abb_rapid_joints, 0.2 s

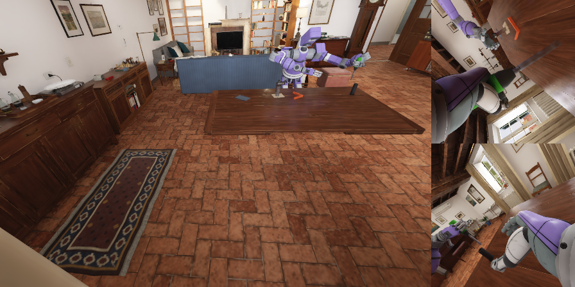R joints 134 43 -115 106 70 8 104, 551 49 996, -20 95 -26, 98 20 0, 70, tips 15 4 124, 21 89 125, 4 90 125, -13 90 121. L joints 81 58 -15 77 119 -61 -141, 659 362 1071, 98 -17 -12, 18 98 9, 0, tips 14 -39 123, 18 -47 124, 7 -40 76, -10 -39 73. Torso joints 325. Base. Camera 2587 -861 1571, -80 -9 -59, -7 100 -5
T_ROB_R: MoveAbsJ [134.4,42.6,-115.3,105.7,69.9,7.9,103.6], vmax, fine, tool0;
T_ROB_R: g_MoveTo 70.1;
T_ROB_R: Set_thumb [14.8,4.4,124.2];
T_ROB_R: Set_index [21.3,89.4,125.1];
T_ROB_R: Set_middle [3.8,89.7,124.9];
T_ROB_R: Set_ring [-12.6,90.1,121.4];
T_ROB_L: MoveAbsJ [81.1,58.3,-15.2,77.0,118.8,-61.2,-141.1], vmax, fine, tool0;
T_ROB_L: g_MoveTo 0.0;
T_ROB_L: Set_thumb [14.0,-39.1,122.9];
T_ROB_L: Set_index [17.5,-46.9,124.2];
T_ROB_L: Set_middle [6.7,-40.1,75.5];
T_ROB_L: Set_ring [-9.7,-39.1,72.7];
Set_torso [324.8];
Set_base [0.0,0.0,0.0];

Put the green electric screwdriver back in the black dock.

T_ROB_R: MoveAbsJ [134.7,42.7,-115.7,105.7,69.7,8.2,103.8], vmax, fine, tool0;
T_ROB_R: g_MoveTo 70.4;
T_ROB_R: Set_thumb [14.8,4.3,124.2];
T_ROB_R: Set_index [21.3,89.5,125.0];
T_ROB_R: Set_middle [3.8,89.9,124.9];
T_ROB_R: Set_ring [-12.5,90.4,121.4];
T_ROB_L: MoveAbsJ [81.4,58.4,-15.5,77.3,118.5,-61.1,-140.4], vmax, fine, tool0;
T_ROB_L: Set_thumb [22.8,-64.6,111.7];
T_ROB_L: Set_index [22.5,-22.8,111.1];
T_ROB_L: Set_middle [6.9,-40.9,70.9];
T_ROB_L: Set_ring [-9.7,-40.5,66.0];
Set_base [-2.6,22.8,0.0];
